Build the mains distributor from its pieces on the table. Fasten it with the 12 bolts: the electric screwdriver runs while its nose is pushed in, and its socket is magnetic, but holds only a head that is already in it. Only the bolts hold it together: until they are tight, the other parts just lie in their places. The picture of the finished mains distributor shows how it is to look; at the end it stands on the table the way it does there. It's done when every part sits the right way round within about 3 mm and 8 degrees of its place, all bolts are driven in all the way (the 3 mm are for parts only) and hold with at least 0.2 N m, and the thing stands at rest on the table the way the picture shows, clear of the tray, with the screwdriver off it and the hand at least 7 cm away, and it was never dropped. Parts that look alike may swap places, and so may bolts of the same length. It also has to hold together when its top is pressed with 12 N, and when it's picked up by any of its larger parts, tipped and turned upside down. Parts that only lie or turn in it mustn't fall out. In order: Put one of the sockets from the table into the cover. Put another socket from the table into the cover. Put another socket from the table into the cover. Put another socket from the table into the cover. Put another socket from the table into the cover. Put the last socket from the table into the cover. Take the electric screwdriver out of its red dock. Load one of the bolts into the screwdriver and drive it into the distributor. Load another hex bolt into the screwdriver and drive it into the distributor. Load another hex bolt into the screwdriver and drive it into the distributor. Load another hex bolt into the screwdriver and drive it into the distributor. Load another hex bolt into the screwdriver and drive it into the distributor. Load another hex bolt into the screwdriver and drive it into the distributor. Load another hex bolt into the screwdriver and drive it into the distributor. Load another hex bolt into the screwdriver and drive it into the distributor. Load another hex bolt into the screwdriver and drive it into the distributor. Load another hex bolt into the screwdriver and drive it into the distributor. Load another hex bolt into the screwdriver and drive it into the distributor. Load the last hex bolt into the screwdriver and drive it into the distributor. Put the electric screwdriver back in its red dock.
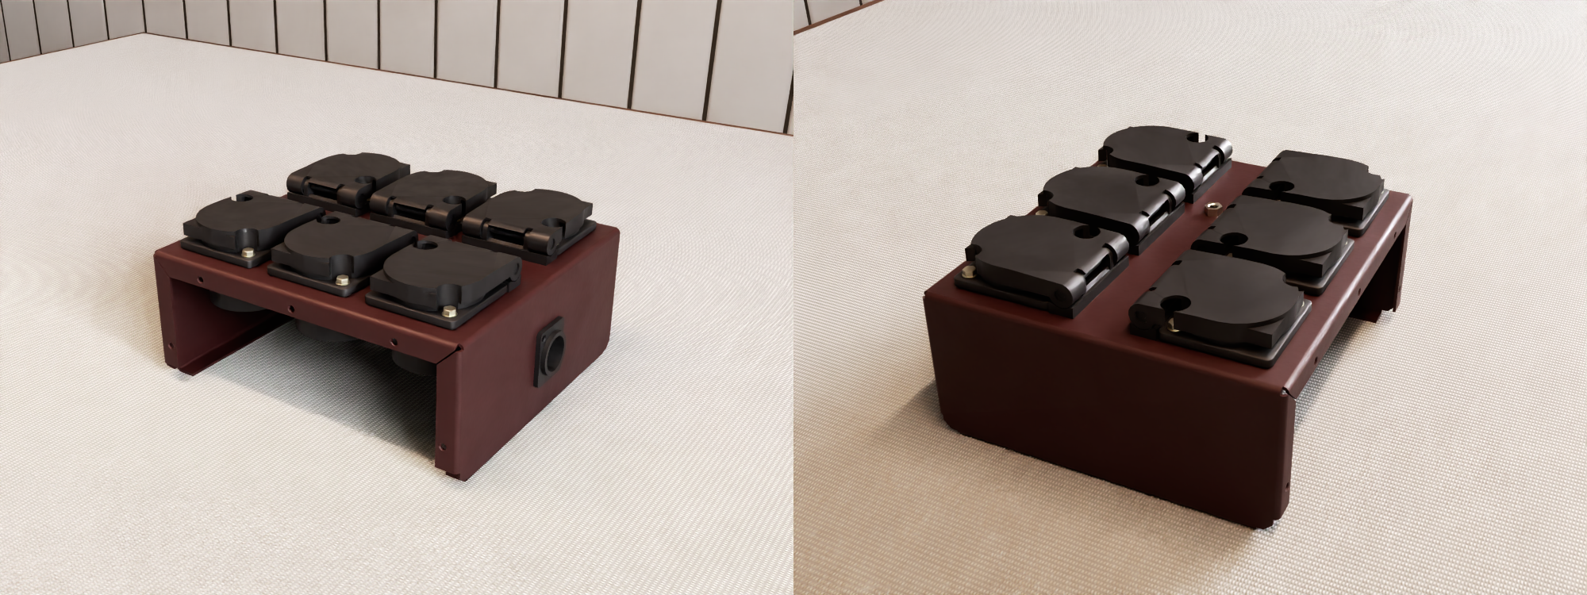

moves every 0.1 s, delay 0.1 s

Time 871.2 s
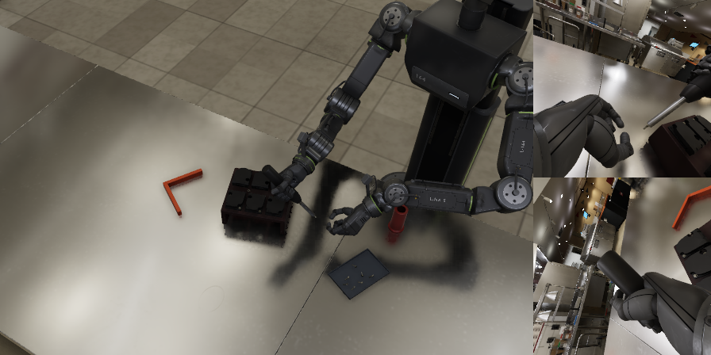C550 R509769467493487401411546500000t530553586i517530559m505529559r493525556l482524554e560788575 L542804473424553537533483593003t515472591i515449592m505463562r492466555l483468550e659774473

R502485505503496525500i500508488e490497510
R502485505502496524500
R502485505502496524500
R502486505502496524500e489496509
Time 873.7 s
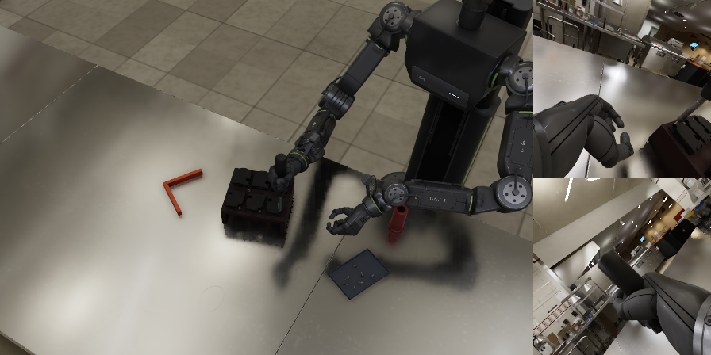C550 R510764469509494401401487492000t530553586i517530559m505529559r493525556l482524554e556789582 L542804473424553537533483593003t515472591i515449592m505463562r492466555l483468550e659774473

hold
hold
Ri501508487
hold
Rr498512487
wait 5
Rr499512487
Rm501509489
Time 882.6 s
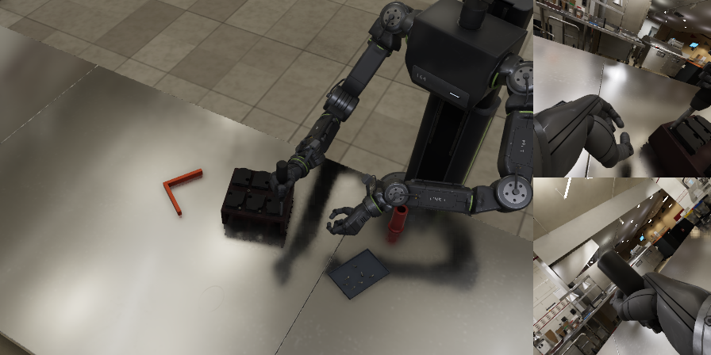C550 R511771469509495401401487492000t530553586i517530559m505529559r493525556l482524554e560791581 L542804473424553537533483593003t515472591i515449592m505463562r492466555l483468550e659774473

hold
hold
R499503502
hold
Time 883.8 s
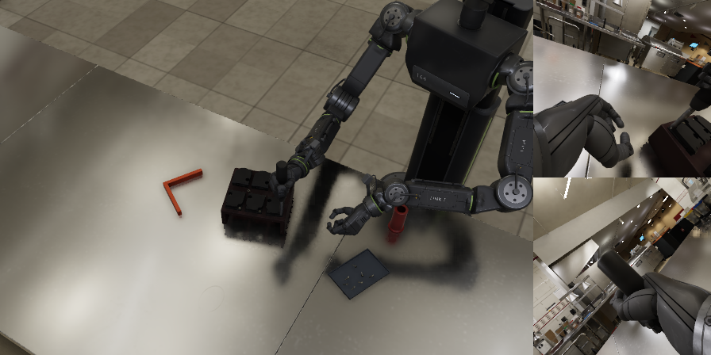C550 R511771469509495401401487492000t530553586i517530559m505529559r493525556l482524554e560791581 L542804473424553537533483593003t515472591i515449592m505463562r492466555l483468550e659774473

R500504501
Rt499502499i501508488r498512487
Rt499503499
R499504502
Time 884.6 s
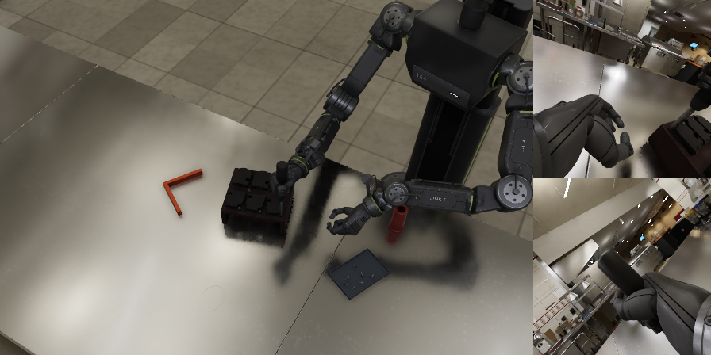C550 R511771469509496400401487492000t530554586i516530560m505529559r492525556l482524554e560791581 L542804473424553537533483593003t515472591i515449592m505463562r492466555l483468550e659774473

Rl500511485
Rt498504497
hold
R499505502l499510484
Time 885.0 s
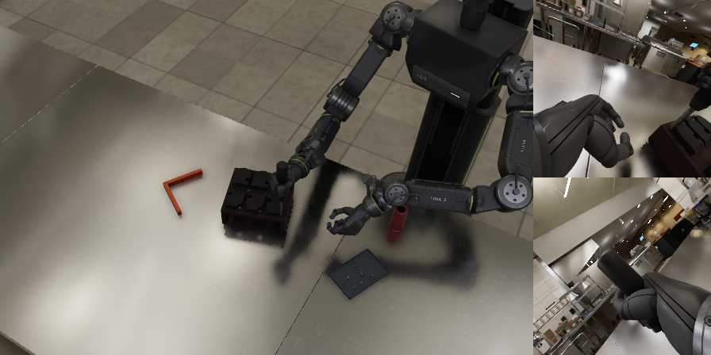C550 R511771469509496400401487492000t529554586i516530560m504529560r492525557l483525555e560791581 L542804473424553537533483593003t515472591i515449592m505463562r492466555l483468550e659774473

Rr499512486
hold
R499500500501500500500
Rl499510484
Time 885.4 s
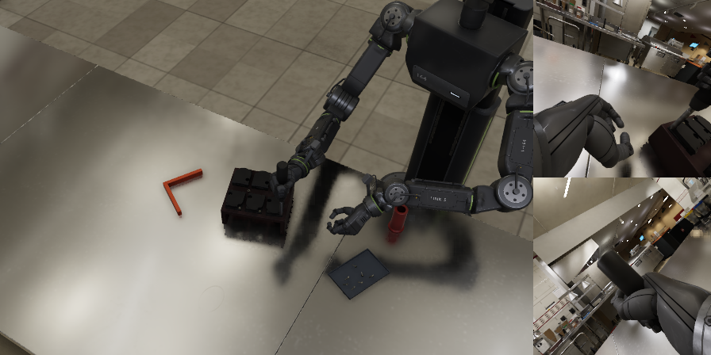C550 R511771469509496400401487492000t529554586i516530560m504529559r493525556l482525555e560791581 L542804473424553537533483593003t515472591i515449592m505463562r492466555l483468550e659774473

Ri502507487
Rm500509488
Rt498504498
Rt499502499
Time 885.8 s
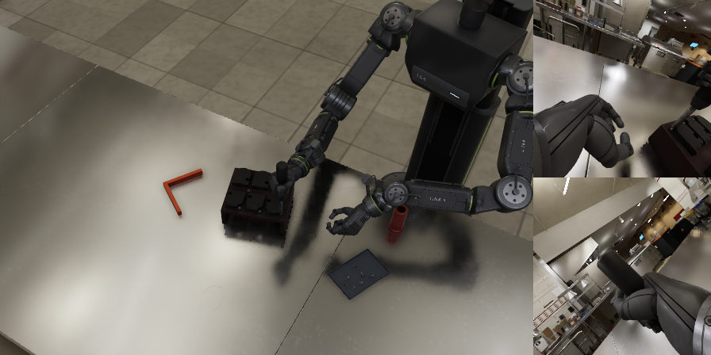C550 R511771469509498400401488492000t529554586i517530560m504529559r493525556l482525554e558790581 L542804473424553537533483593003t515472591i515449592m505463562r492466555l483468550e659774473

Rt499501500
hold
hold
R500502502t499502499
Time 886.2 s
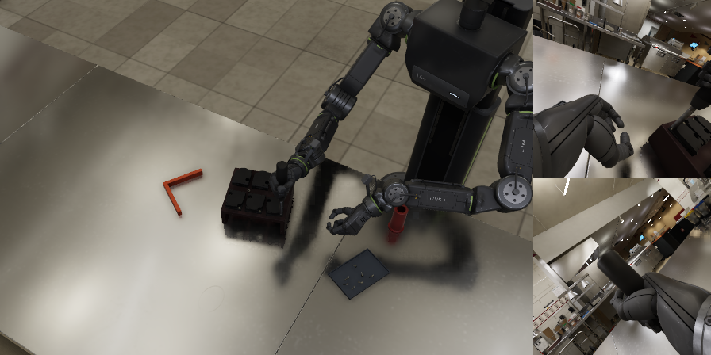C550 R511771469509497400401488491000t530553587i517530560m505528559r493525556l482525554e558790581 L542804473424553537533483593003t515472591i515449592m505463562r492466555l483468550e659774473

hold
R500503502l498510484
R500504502i501508487
hold
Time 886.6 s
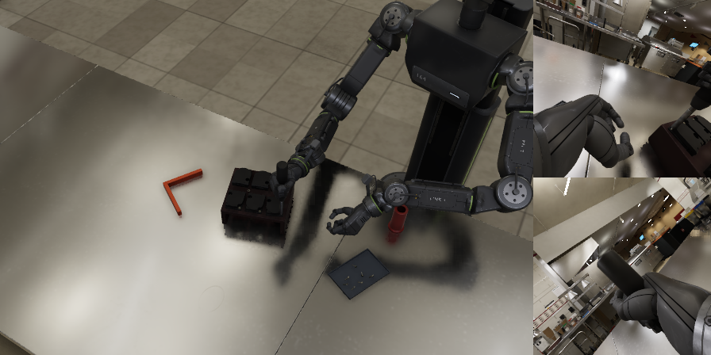C550 R511771469509497400401487491000t530553587i517530560m505528559r493525556l482525554e558790581 L542804473424553537533483593003t515472591i515449592m505463562r492466555l483468550e659774473

Rm500509489
Rl499510484
hold
R499504501t498503498
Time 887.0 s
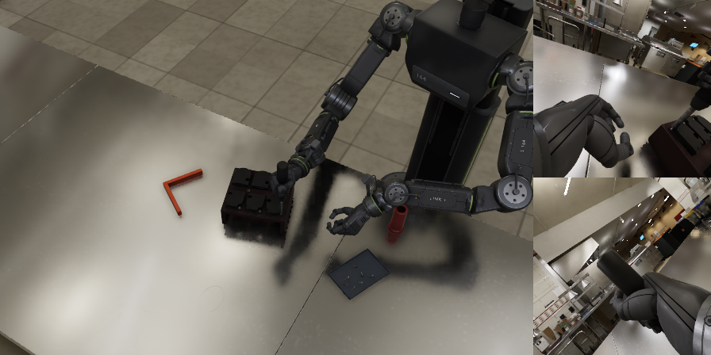C550 R511771469509498400401487491000t530553587i517530559m505528559r493525556l482525554e558790581 L542804473424553537533483593003t515472591i515449592m505463562r492466555l483468550e659774473

Rt498504498i500508487l499510483
hold
Rt498504498
Rt498504497
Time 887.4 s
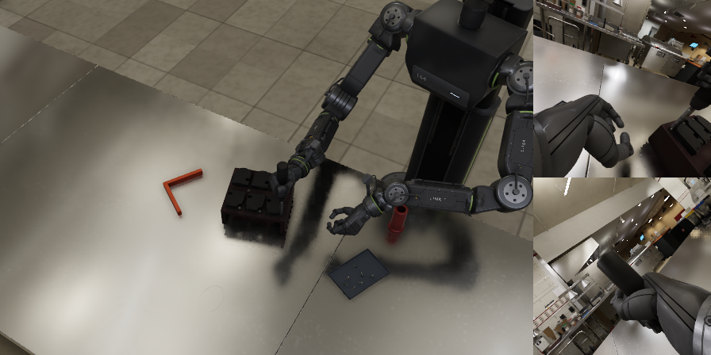C550 R511771469509498400401487491000t529553586i516530560m505528559r493525556l482524554e558790581 L542804473424553537533483593003t515472591i515449592m505463562r492466555l483468550e659774473

R499504502
R499505502
Rt498504498
hold
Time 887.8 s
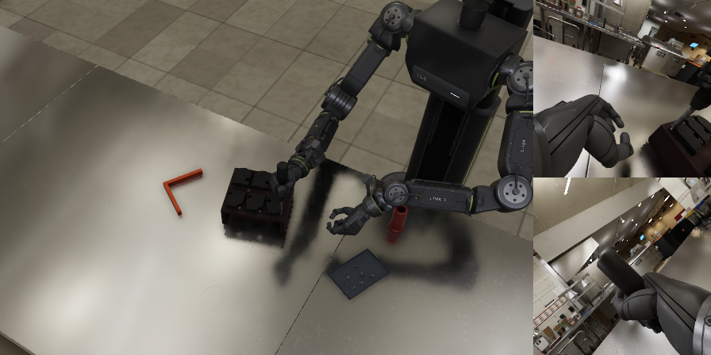C550 R511771469509498400401487491000t529554586i516530560m505528559r493525556l482524554e558790581 L542804473424553537533483593003t515472591i515449592m505463562r492466555l483468550e659774473

R499506502t498505498i501507487l500510483
hold
Rm499509489
Rt498505496
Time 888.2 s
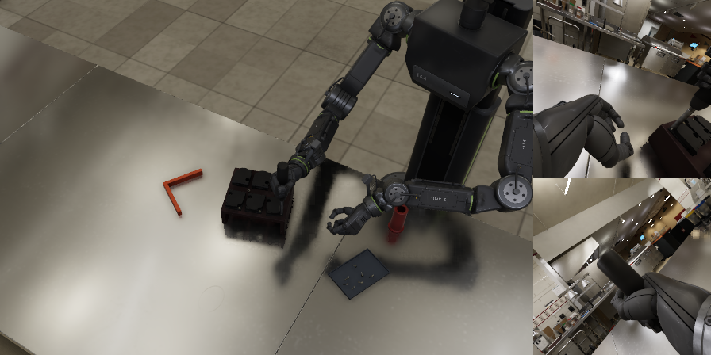C550 R511771469509498400401487491000t529554586i516530560m505528559r493525556l482524554e558790581 L543804473424553537533483593003t515472591i515449592m505463562r492466555l483468550e659774473

Rl499510483
Rr498512487
R499506503t499505497
hold
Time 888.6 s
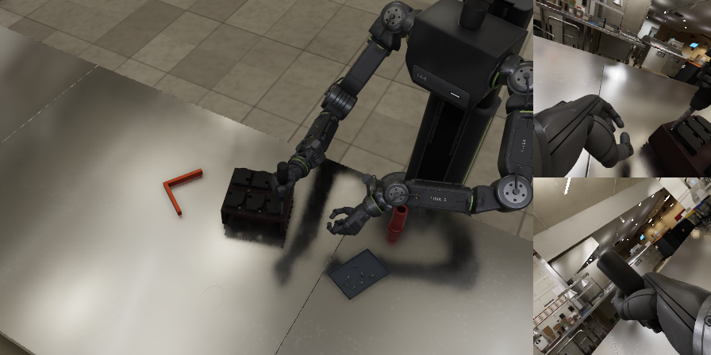C550 R511771468509499400401487491000t529555585i516530560m504528559r493525556l482524554e558790581 L543804473424553537533483593003t515472591i515449592m505463562r492466555l483468550e659774473

R498507503
R498507502
hold
Rt498506497
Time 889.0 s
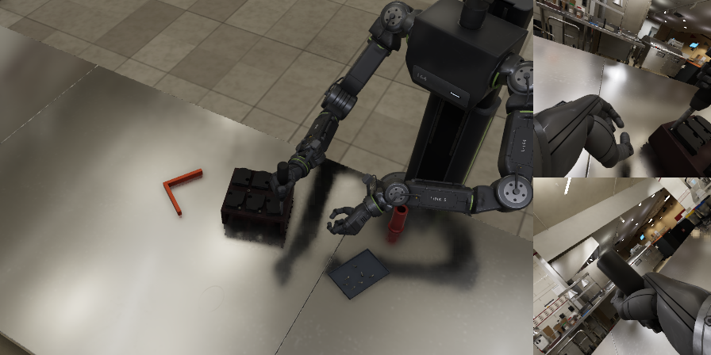C550 R511771469509498400401487491000t529554586i516530560m504528559r492525556l482524554e558790581 L543804473424553537533483593003t515472591i515449592m505463562r492466555l483468550e659774473

Ri502507487
Rm500509489
hold
hold
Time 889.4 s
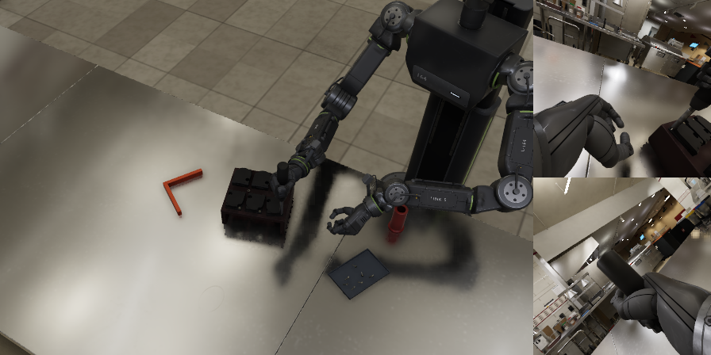C550 R511771468509499400401487491000t530554586i517530560m505528559r493525556l482524554e558790581 L543804473424553537533483593003t515472591i515449592m505463562r492466555l483468550e659774473

Rt497506496i501507487
hold
Rt497506495
hold
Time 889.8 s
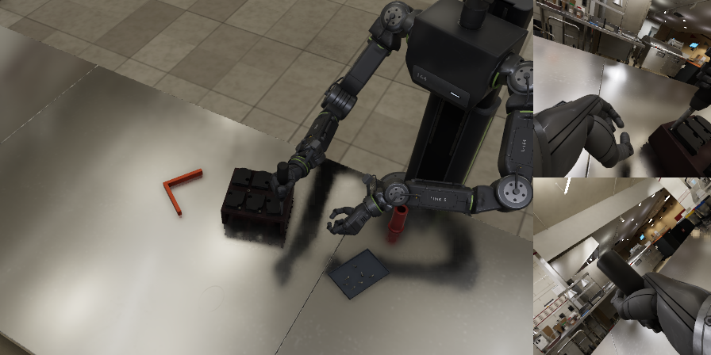C550 R511771468509499400401487491000t529555586i517530560m505528559r493525556l482524554e558790581 L543804473424553537533483593003t515472591i515449592m505463562r492466555l483468550e659774473

hold
hold
hold
hold
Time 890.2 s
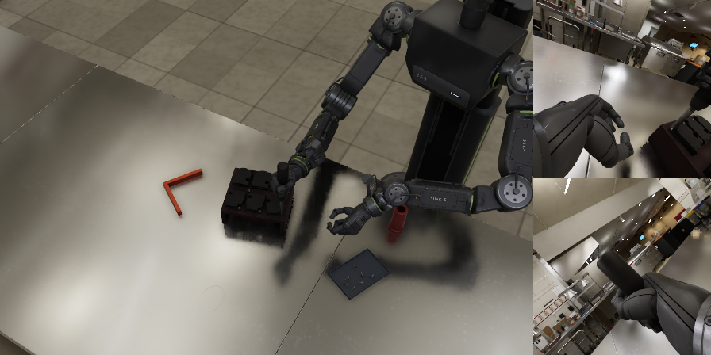C550 R511771468509499400401487491000t529555585i517530560m505528559r493525556l482524554e558790581 L543804473424553537533483593003t515472591i515449592m505463562r492466555l483468550e659774473

Rt498506497
hold
R498506503
R498504502t497506497m499509489
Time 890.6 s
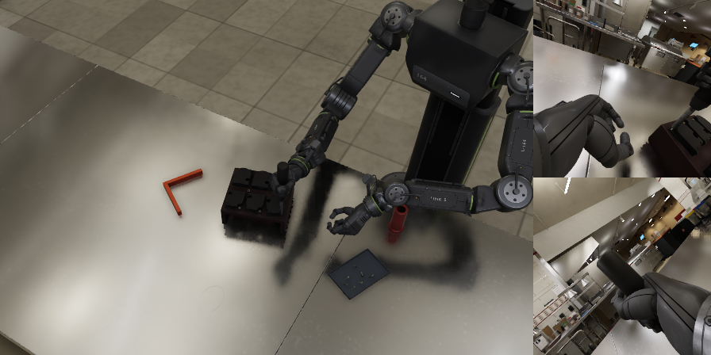C550 R511771468509499400401487491000t529555585i517530560m505528559r493525556l482524554e558790581 L543804473424553537533483593003t515472591i515449592m505463562r492466555l483468550e659774473

R499503502
Ri501507486
R499503503
hold
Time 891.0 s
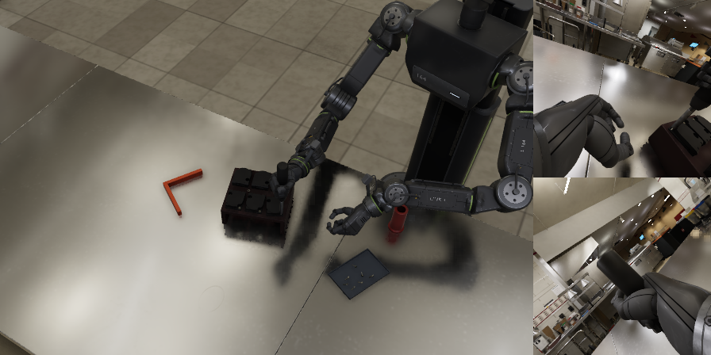C550 R511771468509498400401487491000t529554586i517530560m504528559r492525556l482524554e558790581 L542804473424553537533483593003t515472591i515449592m505463562r492466555l483468550e659774473

Rt498507496
R499504502
R499505502t498507495
hold
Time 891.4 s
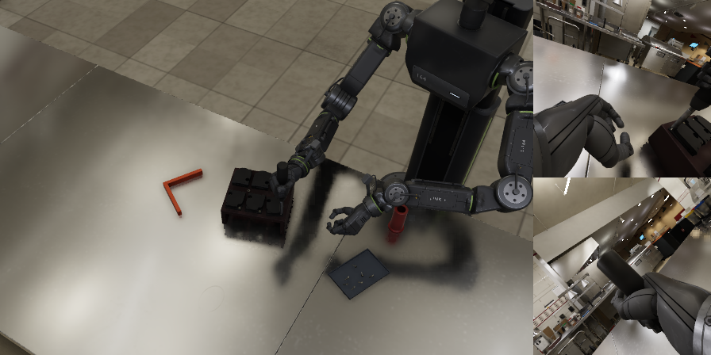C550 R511771469509498400401487491000t529554586i516530560m504528559r492525556l482524554e558790581 L542804473424553537533483593003t515472591i515449592m505463562r492466555l483468550e659774473

R498506502
Rt499507495
hold
R499506502
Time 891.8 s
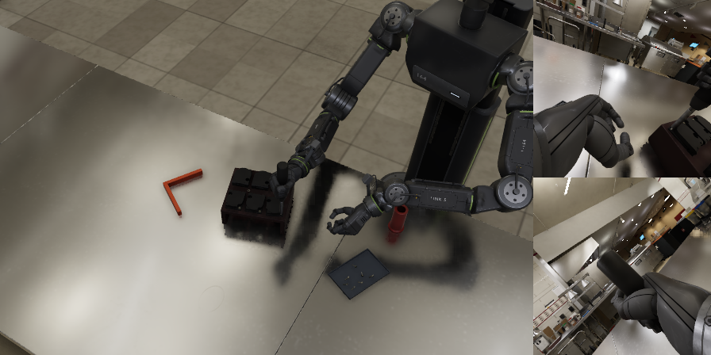C550 R511771469509498400401487491000t530555586i517530560m504528559r492525556l482524554e558790581 L543804473424553537533483593003t515472591i515449592m505463562r492466555l483468550e659774473

hold
hold
hold
hold
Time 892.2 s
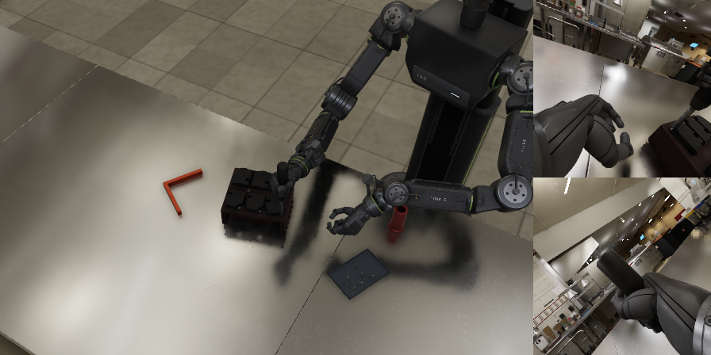C550 R511771468509498400401487491000t530555585i517530560m504528559r492525556l482524554e558790581 L543804473424553537533483593003t515472591i515449592m505463562r492466555l483468550e659774473

Rr499512487
R498506503t498506495m500509490
hold
hold
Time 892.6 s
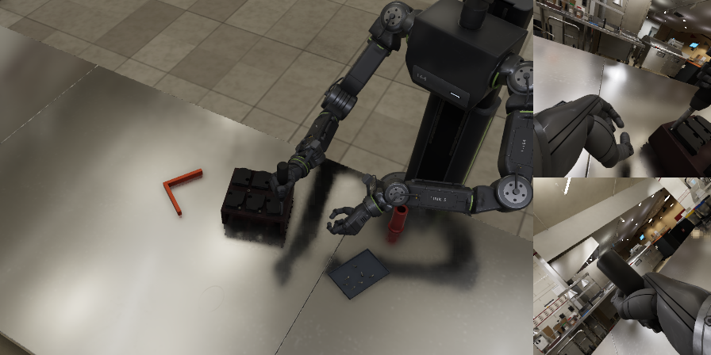C550 R511771469509498400401487491000t530555585i517530560m505528559r493525556l482524554e558790581 L543804473424553537533483593003t515472591i515449592m505463562r492466555l483468550e659774473

hold
R498507502t498505497
Rm500509489r498512487
R499507502i500507486
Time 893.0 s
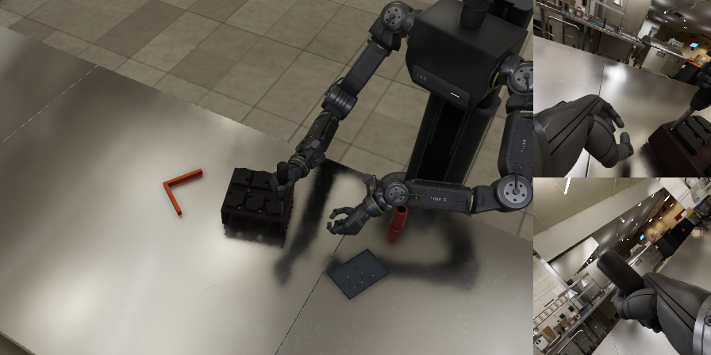C550 R511771469509498400401487491000t530555584i517530560m505528560r493525556l482524554e558790581 L543804473424553537533483593003t515472591i515449592m505463562r492466555l483468550e659774473

hold
Rt499505498
R498508502
Ri501507486
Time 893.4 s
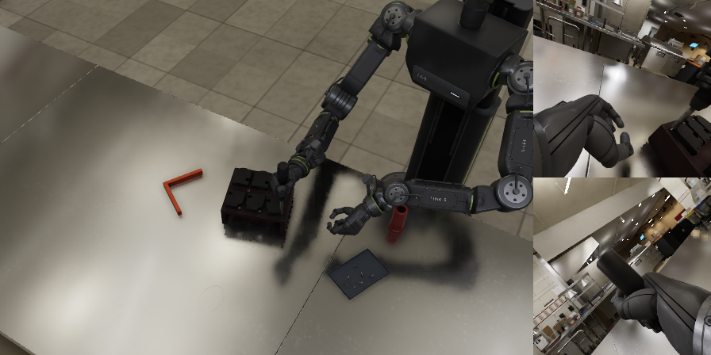C550 R511771468509499400401487491000t530555585i516530560m505528560r493525556l482524554e558790581 L543804473424553537533483593003t515472591i515449592m505463562r492466555l483468550e659774473

hold
R498508503
hold
Rm499509489
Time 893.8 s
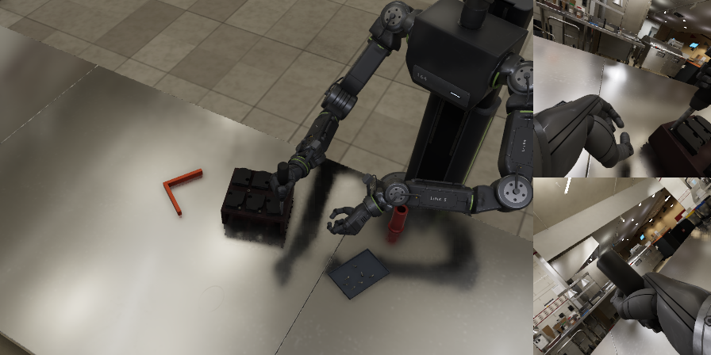C550 R511771468509499400401487491000t530555586i517530560m505528560r493525556l483525554e558790581 L543804473424553537533483593003t515472591i515449592m505463562r492466555l483468550e659774473

hold
Rt498506496
hold
hold
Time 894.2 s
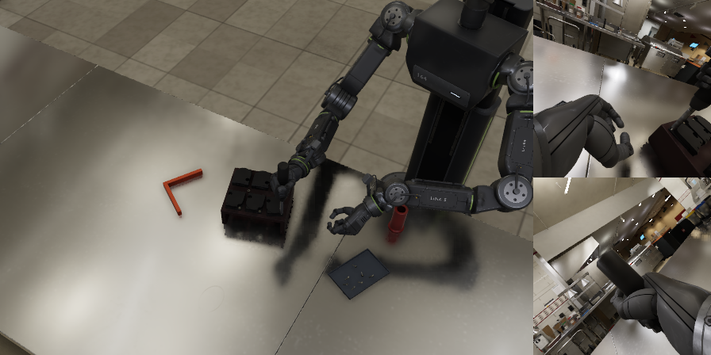C550 R511771468509499400401487491000t530555586i517530560m504528560r493525556l483525554e558790581 L543804473424553537533483593003t515472591i515449592m505463562r492466555l483468550e659774473

hold
hold
hold
hold
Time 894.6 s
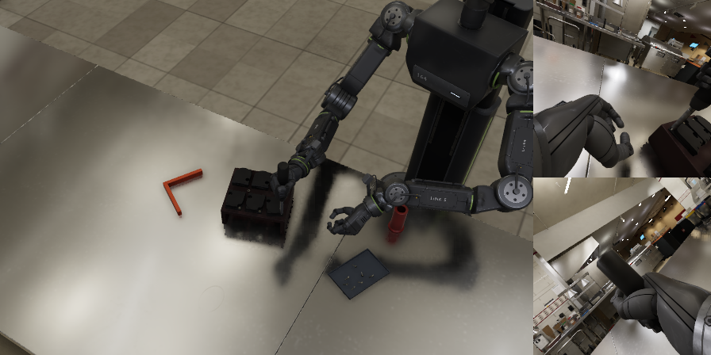C550 R511771468509499400401487491000t530555585i517530560m504528560r493525556l483525554e558790581 L543804473424553537533483593003t515472591i515449592m505463562r492466555l483468550e659774473

hold
hold
Rt498506496
hold
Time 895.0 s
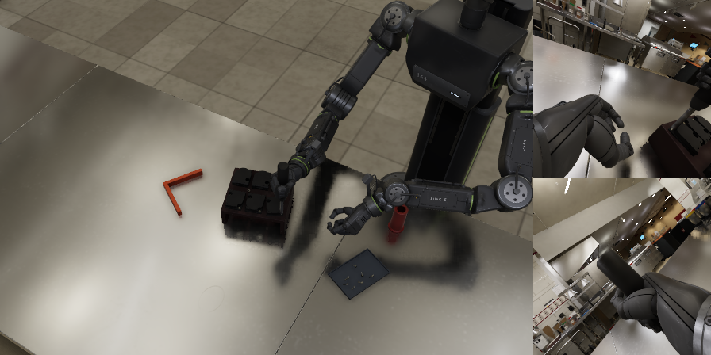C550 R511771468509499400401487491000t530555585i517530560m504528560r493525556l483525554e558790581 L543804473424553537533483593003t515472591i515449592m505463562r492466555l483468550e659774473

Rl498510483
hold
hold
hold
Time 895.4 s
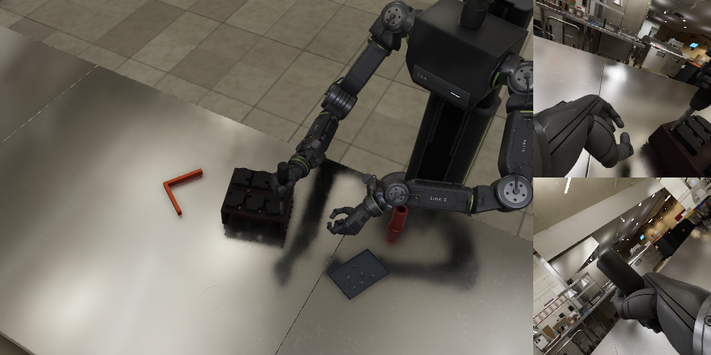C550 R511771468509499400401487491000t530555585i517530560m504528560r493525556l482524554e558790581 L543804473424553537533483593003t515472591i515449592m505463562r492466555l483468550e659774473

Rl499510483
R498507503
R498505503
R498504503
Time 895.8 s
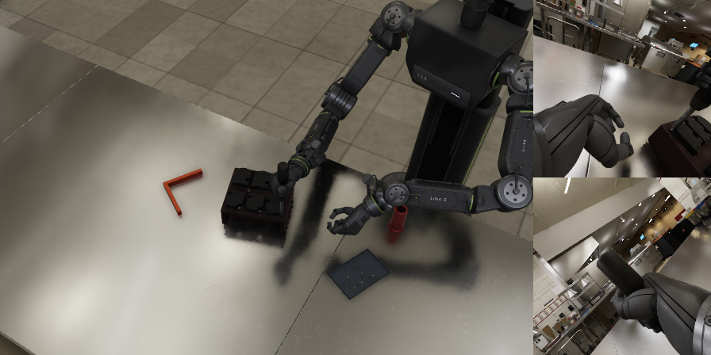C550 R511771468509499400401487491000t530555585i517530560m504528560r493525556l483524554e558790581 L543804473424553537533483593003t515472591i515449592m505463562r492466555l483468550e659774473

hold
hold
hold
hold
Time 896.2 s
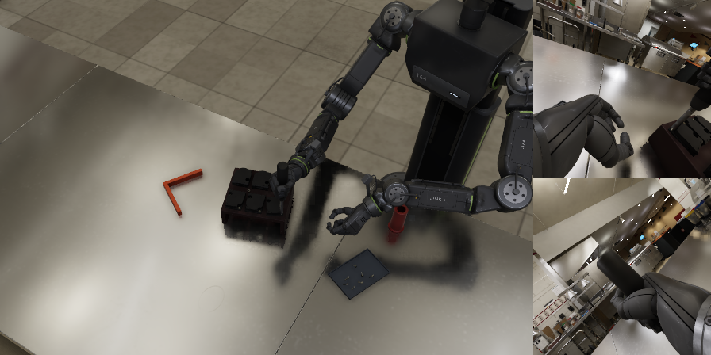C550 R511771469509498400401487491000t530555585i516530560m504528560r493525556l482524554e558790581 L542804473424553537533483593003t515472591i515449592m505463562r492466555l483468550e659774473

R499506503
R499507502i501507485
hold
R498507502m500509489
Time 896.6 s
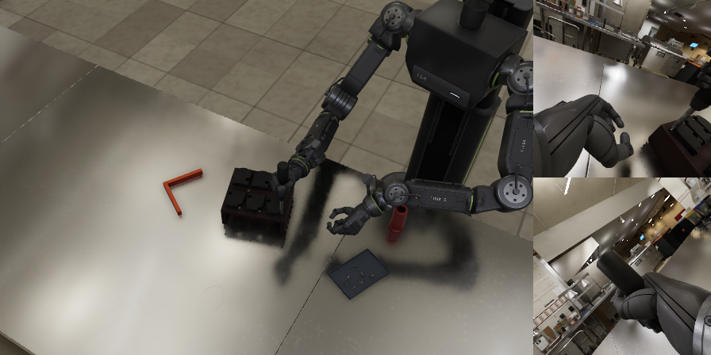C550 R511771469509498400401487491000t530555585i517530560m504528560r493525556l482524554e558790581 L543803473424553537533483593003t515472591i515449592m505463562r492466555l483468550e659774473

hold
hold
hold
R498508503
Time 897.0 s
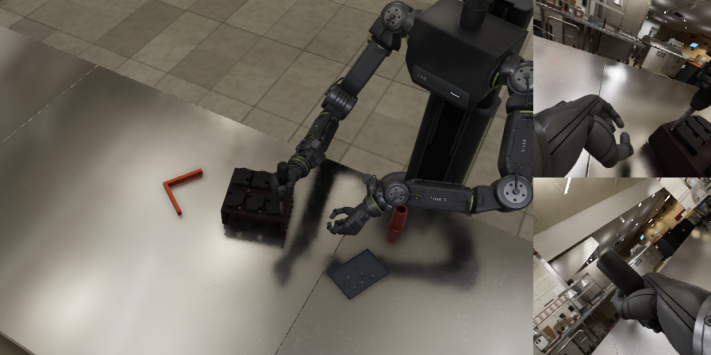C550 R511771469509499400401487491000t530555585i517530560m505528560r493525556l482524554e558790581 L543804473424553537533483593003t515472591i515449592m505463562r492466555l483468550e659774473

hold
R498508502m500509488
R498508502
hold
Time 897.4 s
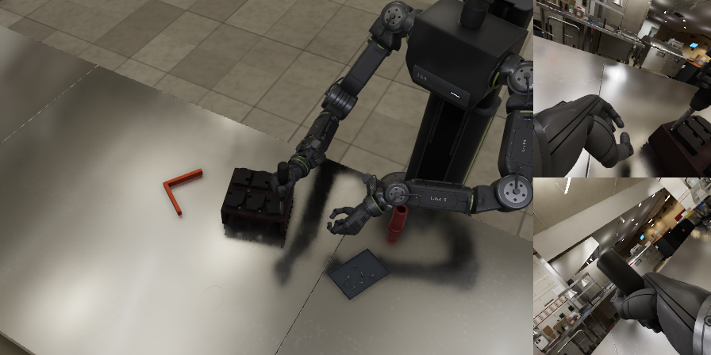C550 R511771469509499400401487491000t530555585i517530560m505528559r493525556l483524554e558790581 L543803473424553537533483593003t515472591i515449592m505463562r492466555l483468550e659774473

R498509502
hold
R498509503l499510483
hold
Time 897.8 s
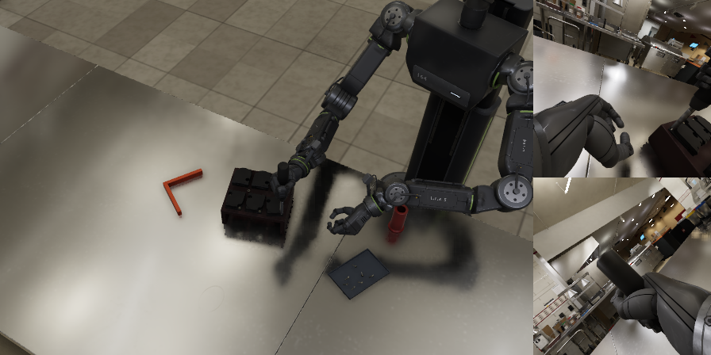C550 R511772468509499400401487491000t530555585i517530560m505528559r493525556l483524554e558790581 L543803473424553537533483593003t515472591i515449592m505463562r492466555l483468550e659774473

Rt499505496
Rm499509489
hold
Ri500507486
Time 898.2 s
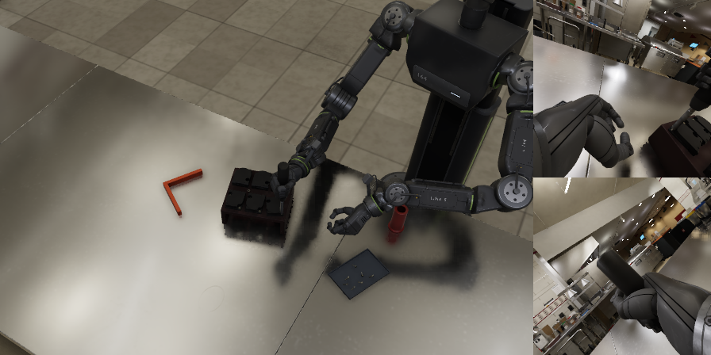C550 R511772468509499400401487491000t531555584i517530560m505528559r493525556l483524554e558790581 L543803473424553537533483593003t515472591i515449592m505463562r492466555l483468550e659774473

hold
R497509503r498512488
hold
Rt498505498
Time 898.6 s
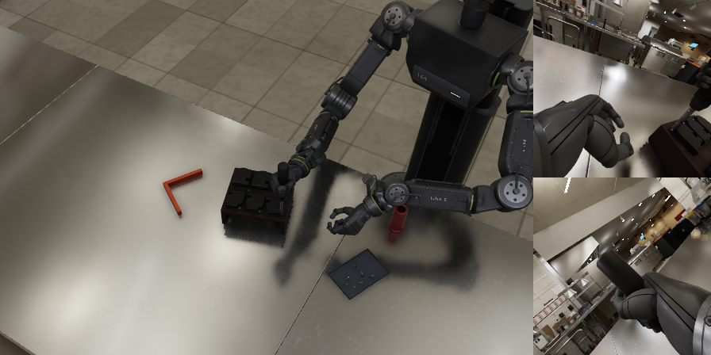C550 R511772468509499400401487491000t531555584i516530560m505528559r493525556l483524554e558790581 L543803473424553537533483593003t515472591i515449592m505463562r492466555l483468550e659774473

hold
hold
R498510503
hold
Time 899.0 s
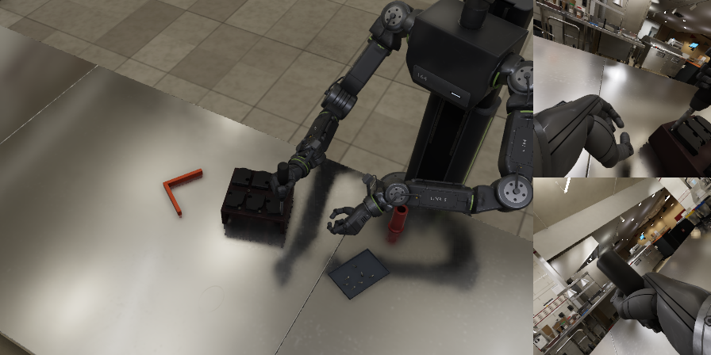C550 R511772468509499400401487491000t530555586i516530560m505528559r493525556l483524554e558790581 L543804473424553537533483593003t515472591i515449592m505463562r492466555l483468550e658774473

hold
hold
hold
Rr498512487l499510484
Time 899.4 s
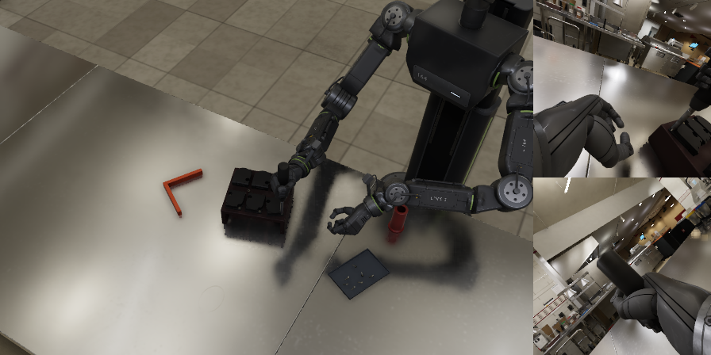C550 R512772468509500400401487491000t530555586i516530560m505528559r493525556l483524554e558790581 L543803473424553537533483593003t515472591i515449592m505463562r492466555l483468550e658774473

Ri501507486
hold
hold
hold
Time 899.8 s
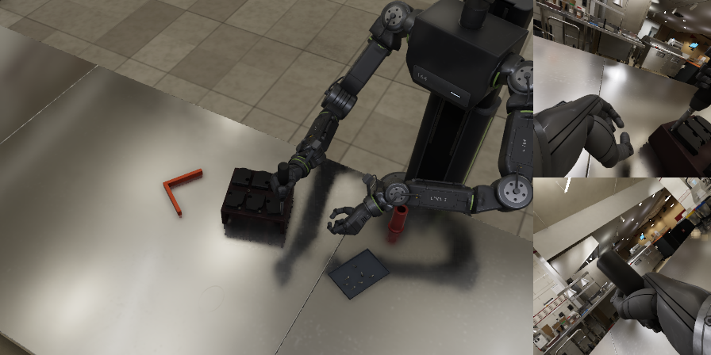C550 R512772468509500400401487491000t530555586i517530560m505528559r493525556l483524554e558789581 L543803473424553537533483593003t515472591i515449592m505463562r492466555l483468550e658774473

hold
hold
hold
hold
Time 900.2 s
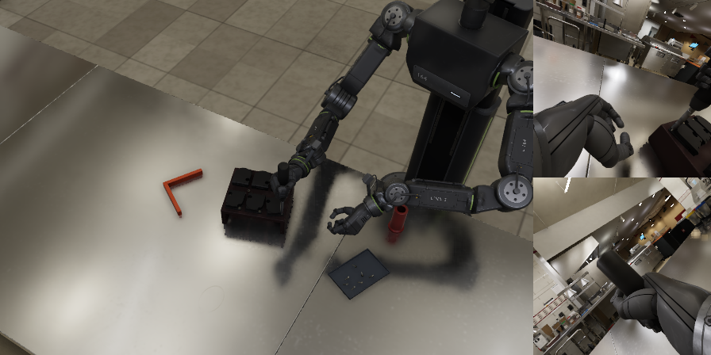C550 R512772468509500400401487491000t530555586i517530560m505528559r493525556l483524554e558789581 L543803473424553537533483593003t515472591i515449592m505463562r492466555l483468550e658774473

hold
hold
R497509503
R497507503
